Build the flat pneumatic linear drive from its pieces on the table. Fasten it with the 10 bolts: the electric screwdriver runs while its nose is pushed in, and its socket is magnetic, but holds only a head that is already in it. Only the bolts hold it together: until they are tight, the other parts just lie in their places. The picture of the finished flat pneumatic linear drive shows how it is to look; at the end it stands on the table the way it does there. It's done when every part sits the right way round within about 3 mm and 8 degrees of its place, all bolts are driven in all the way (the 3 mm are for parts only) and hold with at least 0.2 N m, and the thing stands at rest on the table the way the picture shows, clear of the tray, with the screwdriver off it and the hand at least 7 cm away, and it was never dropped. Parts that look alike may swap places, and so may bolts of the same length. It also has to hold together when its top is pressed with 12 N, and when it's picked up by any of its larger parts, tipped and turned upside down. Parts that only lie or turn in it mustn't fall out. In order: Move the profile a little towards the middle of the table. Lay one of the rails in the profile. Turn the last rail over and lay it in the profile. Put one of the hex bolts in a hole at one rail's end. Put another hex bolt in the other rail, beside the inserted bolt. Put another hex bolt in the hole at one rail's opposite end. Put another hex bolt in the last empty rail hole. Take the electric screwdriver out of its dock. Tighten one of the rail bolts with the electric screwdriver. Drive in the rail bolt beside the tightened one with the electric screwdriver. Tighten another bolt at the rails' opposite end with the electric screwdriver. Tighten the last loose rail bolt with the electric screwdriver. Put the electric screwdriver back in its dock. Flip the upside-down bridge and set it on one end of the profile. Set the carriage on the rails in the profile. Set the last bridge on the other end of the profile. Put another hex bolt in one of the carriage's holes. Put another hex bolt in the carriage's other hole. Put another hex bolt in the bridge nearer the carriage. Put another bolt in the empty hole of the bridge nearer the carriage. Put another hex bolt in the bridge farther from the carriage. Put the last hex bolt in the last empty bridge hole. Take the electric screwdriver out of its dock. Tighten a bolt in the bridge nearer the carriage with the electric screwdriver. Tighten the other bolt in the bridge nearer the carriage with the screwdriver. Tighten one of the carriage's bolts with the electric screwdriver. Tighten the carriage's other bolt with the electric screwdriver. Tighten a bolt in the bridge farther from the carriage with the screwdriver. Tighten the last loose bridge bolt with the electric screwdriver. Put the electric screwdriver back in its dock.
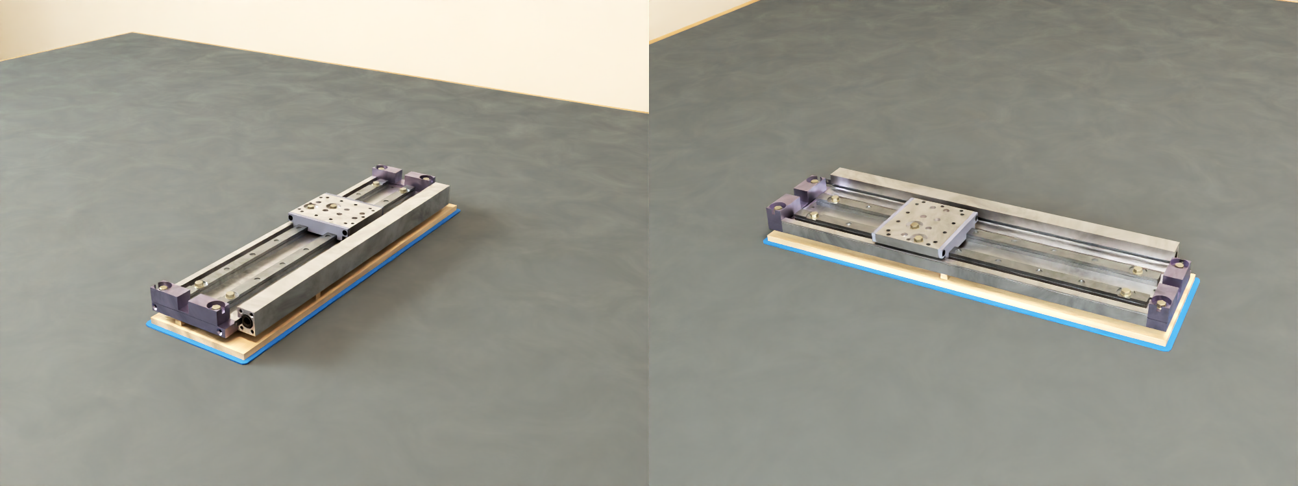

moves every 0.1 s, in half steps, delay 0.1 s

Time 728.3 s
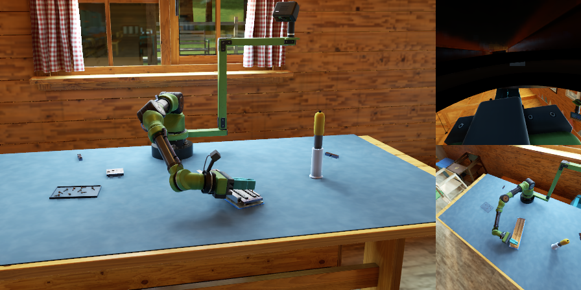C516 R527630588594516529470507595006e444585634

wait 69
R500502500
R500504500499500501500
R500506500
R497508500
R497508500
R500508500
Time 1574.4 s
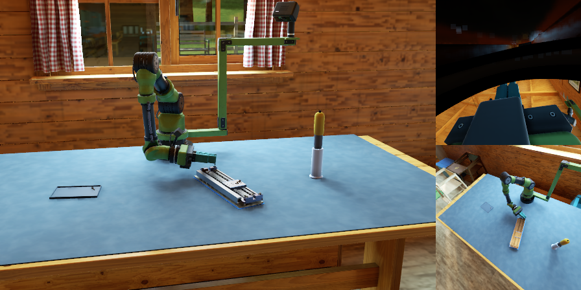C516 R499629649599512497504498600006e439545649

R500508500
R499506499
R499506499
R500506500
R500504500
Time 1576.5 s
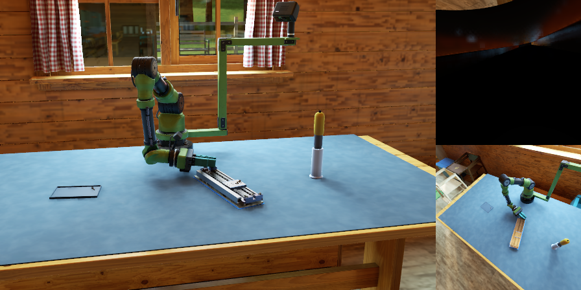C516 R498632649599512497504498600014e438548647

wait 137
R496488496500496503500
R489474491500492506516
R480472488500484508500
R470480487500474514500
R463488483497470517500
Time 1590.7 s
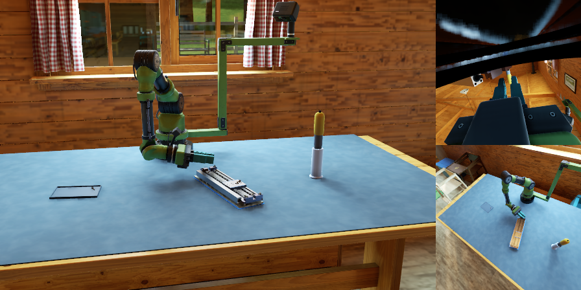C516 R496628647599516503497498600018e440541651

R461494480497468517500
R461496480495468518500
R459494481494468517500
R458494482494468517500
R458496482494470517500
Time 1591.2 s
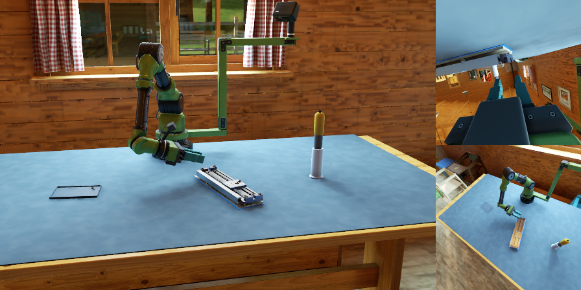C516 R485626642589532531468499595030e443537655

R458496482490470515500
R456494481490468515500
R454492478490468515500
R454494478488468514500
R452496482487468513500
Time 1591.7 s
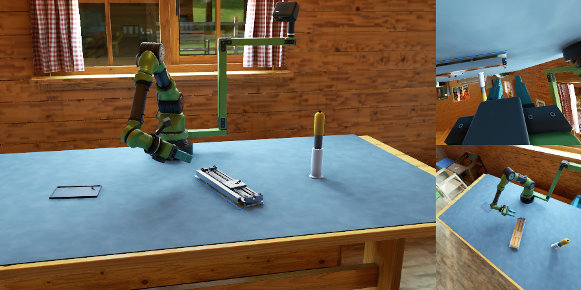C516 R473624636571549551441500581030e444537655

R452500482487470513500
R451502481486470511500
R449502482486468511500
R448500484486468511500
R449502485484468510500
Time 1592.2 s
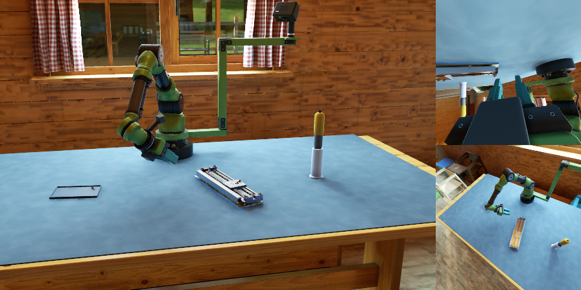C516 R459624630547563562420501560030e443538654

R449504485483468508500
R448506484483468508500
R448508484483470505500
R449510485483470505500
R448510484482468504500
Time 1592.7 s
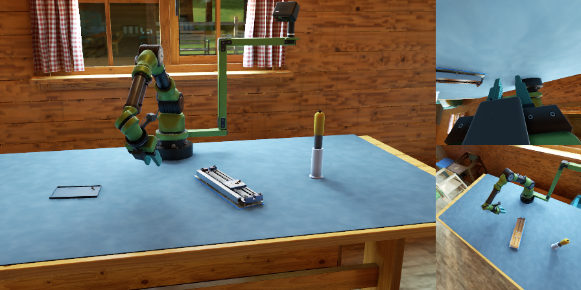C516 R445625626524576561406503533030e443538654

R446510485480468503500
R444510488480468503500
R442508489482468501500
R442508489483470500500
R442510489482470498500
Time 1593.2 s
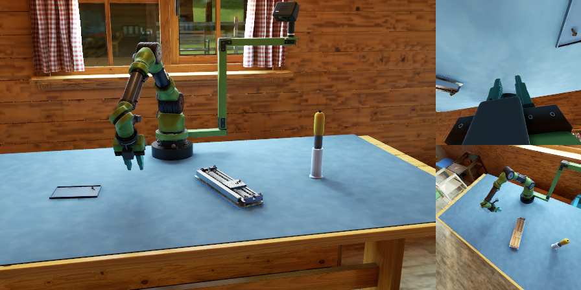C516 R430628621505586551400504502030e441536656

R442510489482468498500
R442510489480468497500
R442512489482470495500
R441512491482470495500
R439512489482468493500
